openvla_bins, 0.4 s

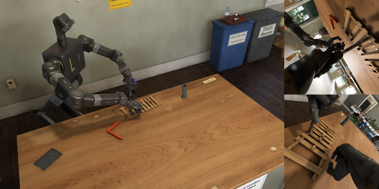R -47 140 1833, 4 80 59, 84 -35 41, 3, tips 18 34 107, 18 60 108, 6 44 74, -10 40 66, -21 39 60. L -21 -39 1867, 87 44 -21, 46 -60 65, 0, tips 64 -96 79, 21 -29 73, 5 -27 62, -11 -25 57, -29 -45 74. Base. Camera 2001, -5 -80 -59

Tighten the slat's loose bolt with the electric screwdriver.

127 127 128 128 128 128 9 128 128 128 128 128 128 128 128 128 128 128 128 128 128 128 130 133 130 128 128 128 0 128 128 128 128 128 128 128 128 128 128 128 128 128 128 128 128 128 128
